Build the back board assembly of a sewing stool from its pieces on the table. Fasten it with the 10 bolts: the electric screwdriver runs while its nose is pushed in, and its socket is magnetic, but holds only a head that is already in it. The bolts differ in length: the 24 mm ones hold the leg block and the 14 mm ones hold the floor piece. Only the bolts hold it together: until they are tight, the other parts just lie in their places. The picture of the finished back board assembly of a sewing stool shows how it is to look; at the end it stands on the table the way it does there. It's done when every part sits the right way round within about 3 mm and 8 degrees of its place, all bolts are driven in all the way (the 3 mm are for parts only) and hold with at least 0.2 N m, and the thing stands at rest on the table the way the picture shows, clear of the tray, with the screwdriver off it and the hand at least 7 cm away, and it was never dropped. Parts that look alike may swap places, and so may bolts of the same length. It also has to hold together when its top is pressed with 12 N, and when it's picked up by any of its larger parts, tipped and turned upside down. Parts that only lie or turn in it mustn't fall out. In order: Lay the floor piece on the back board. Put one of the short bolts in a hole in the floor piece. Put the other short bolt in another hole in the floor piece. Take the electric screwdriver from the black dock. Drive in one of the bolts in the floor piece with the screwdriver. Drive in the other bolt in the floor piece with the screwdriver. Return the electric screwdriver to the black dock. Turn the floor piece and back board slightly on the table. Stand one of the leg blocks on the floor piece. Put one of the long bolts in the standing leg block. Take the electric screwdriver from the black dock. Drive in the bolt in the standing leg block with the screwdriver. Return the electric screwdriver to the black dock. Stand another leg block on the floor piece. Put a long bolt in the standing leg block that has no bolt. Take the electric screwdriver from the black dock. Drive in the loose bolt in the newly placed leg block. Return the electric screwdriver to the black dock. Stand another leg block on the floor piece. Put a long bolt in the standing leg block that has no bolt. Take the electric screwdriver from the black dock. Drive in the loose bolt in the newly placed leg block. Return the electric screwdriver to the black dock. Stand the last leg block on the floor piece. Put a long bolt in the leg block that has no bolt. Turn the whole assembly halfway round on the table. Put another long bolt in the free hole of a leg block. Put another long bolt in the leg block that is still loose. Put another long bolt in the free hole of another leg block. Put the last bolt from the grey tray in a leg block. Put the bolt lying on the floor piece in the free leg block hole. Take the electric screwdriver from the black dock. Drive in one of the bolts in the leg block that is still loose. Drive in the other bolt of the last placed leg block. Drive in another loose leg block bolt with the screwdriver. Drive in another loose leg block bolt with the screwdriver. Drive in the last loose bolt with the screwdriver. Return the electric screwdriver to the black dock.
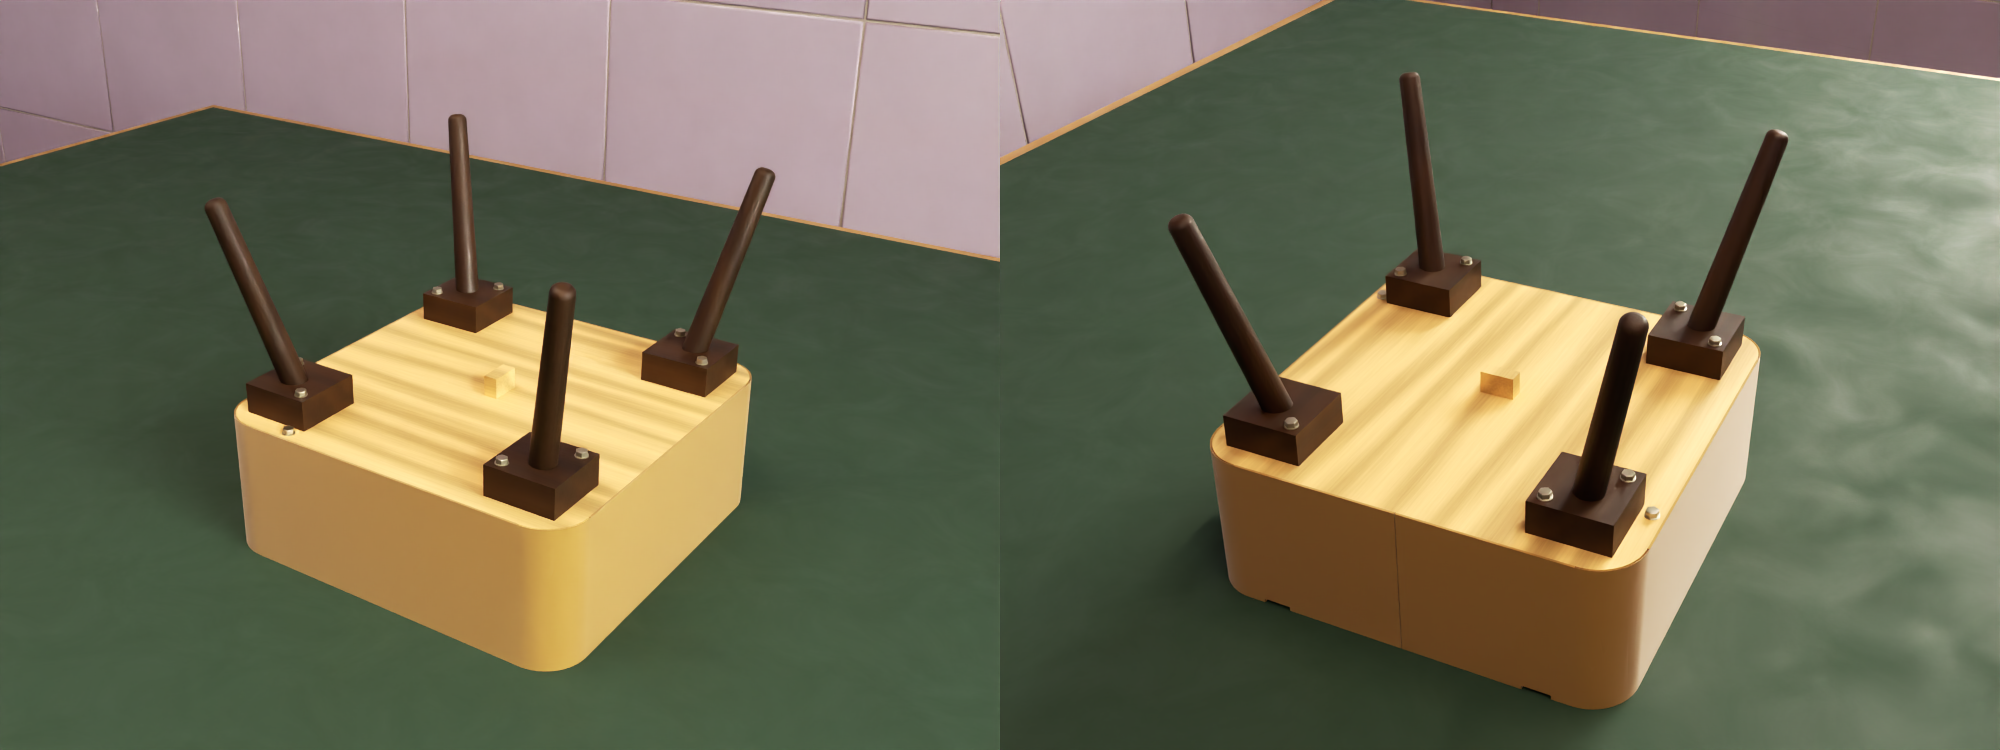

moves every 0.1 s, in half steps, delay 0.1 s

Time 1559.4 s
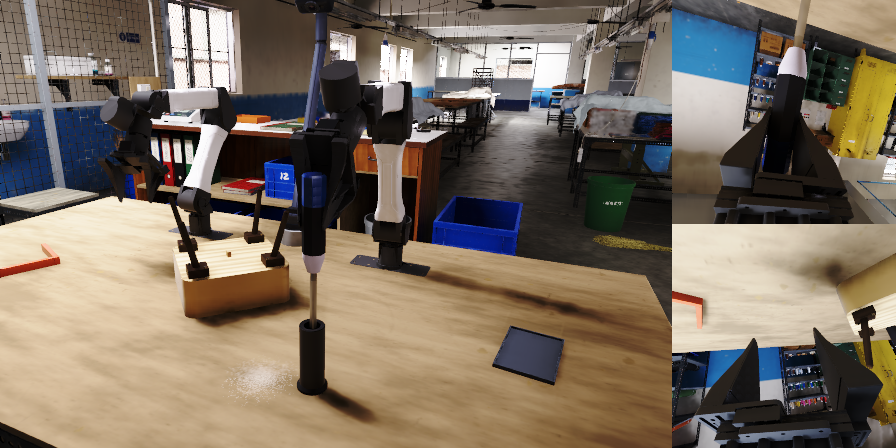C517 R376573532497580440600500495073 L492546402468543415594500465033

L493452492
L493458492
L495460491
L494458489
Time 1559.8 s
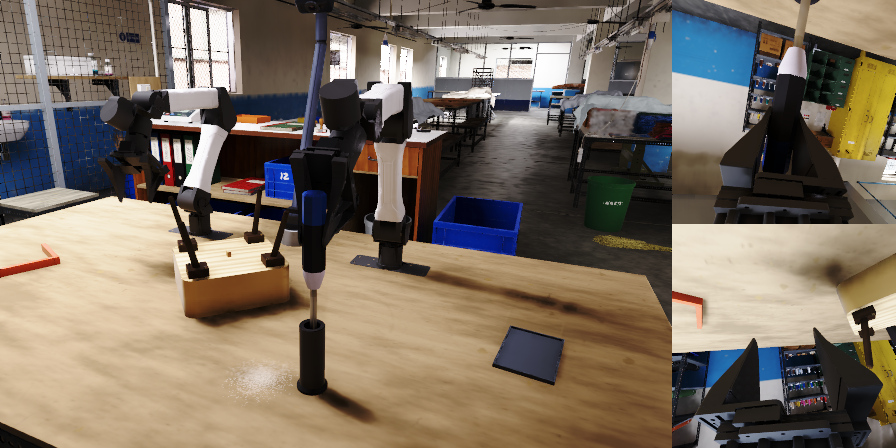C517 R376573532497580440600500495073 L492554403468543415594500465033

L493452487
L493454486
L492460484474500509500
L492464484
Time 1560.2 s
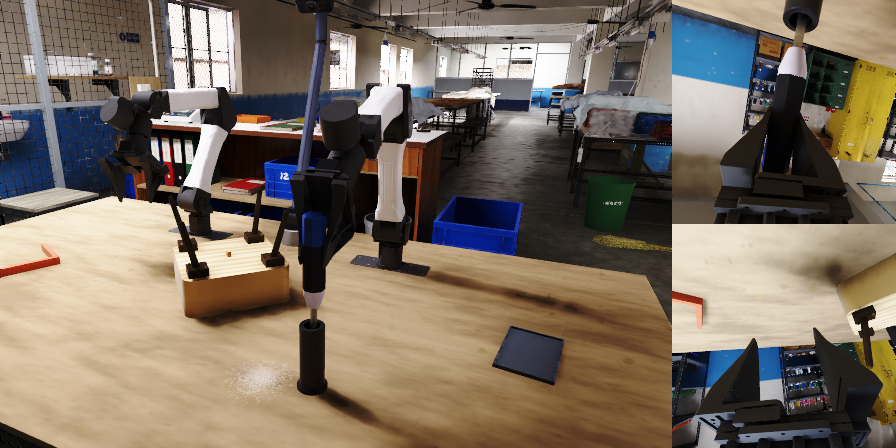C517 R376573532497580440600500495073 L492562403469543415594500465033

L490462482475500509500
L491458480
L492456477
L492456477
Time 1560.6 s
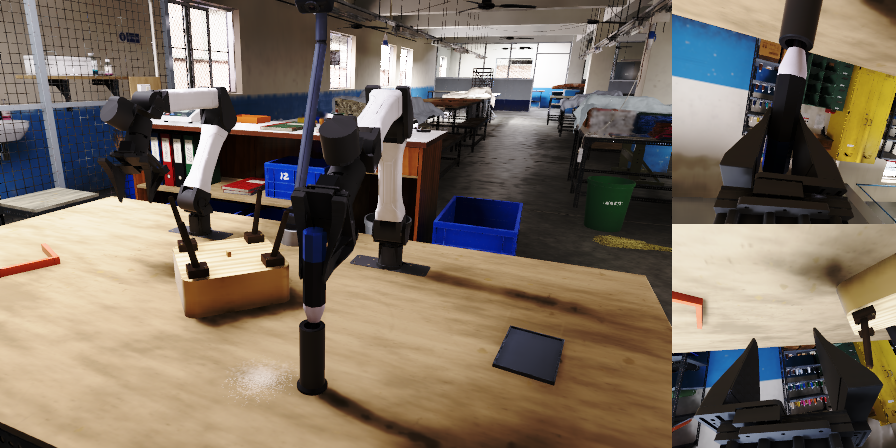C517 R376573532497580440600500495073 L492566403469543415594500465033

L490456478
L491458480479500507500
L491462482481500507500
L491466482483500506500
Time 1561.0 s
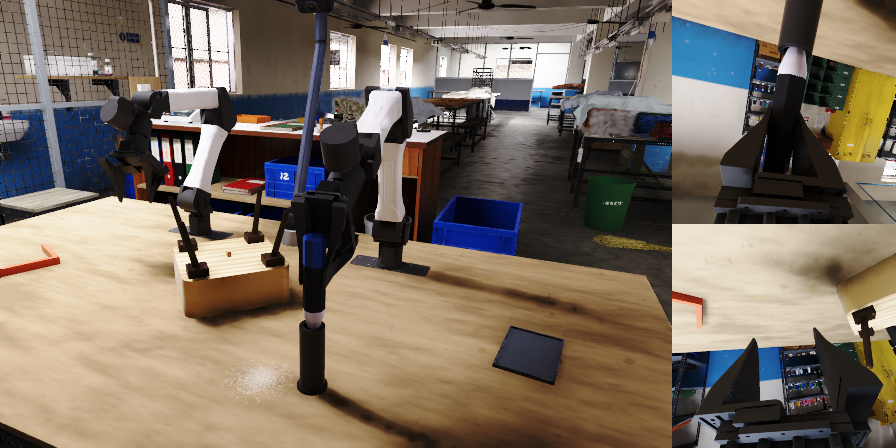C517 R376573532497580440600500495073 L492568403468542415594500465033

L494470483485500505500
L495472485
hold
hold
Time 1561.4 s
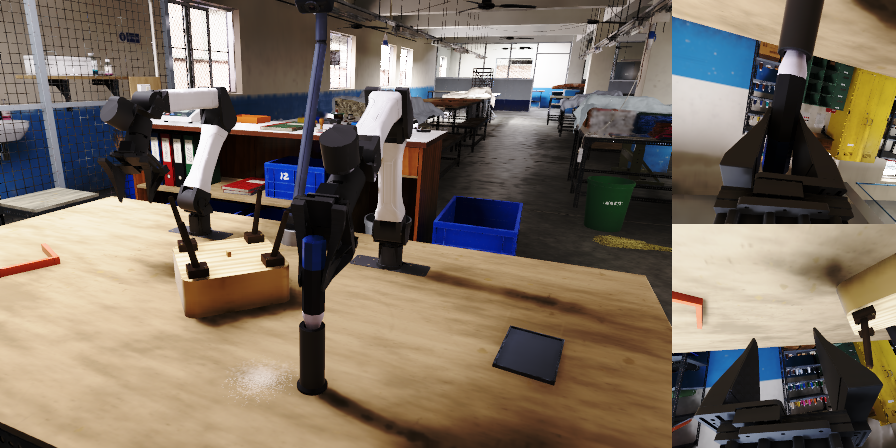C517 R376573532497580440600500495073 L492569403468542415594500465033

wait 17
L495468485486500503500
L497486491494500500500
L499506498502500499500
L501512502504500499500
L501510502503500497525
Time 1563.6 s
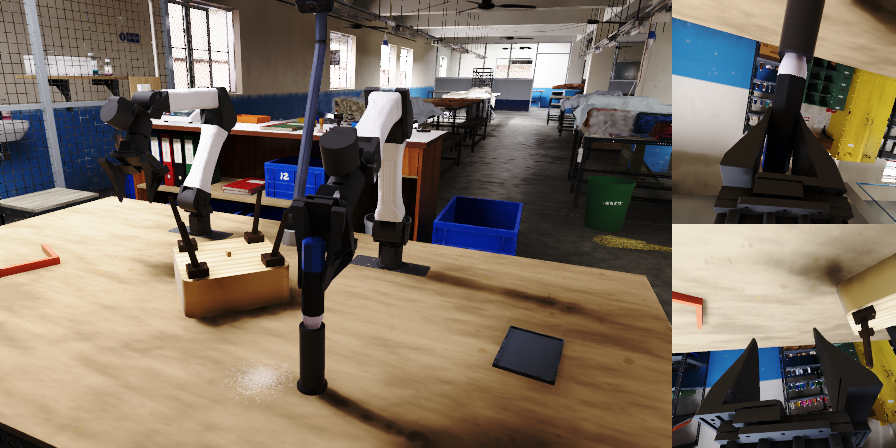C517 R376573532497580440600500495073 L492570403468542415594501465033

L501508502
hold
hold
hold
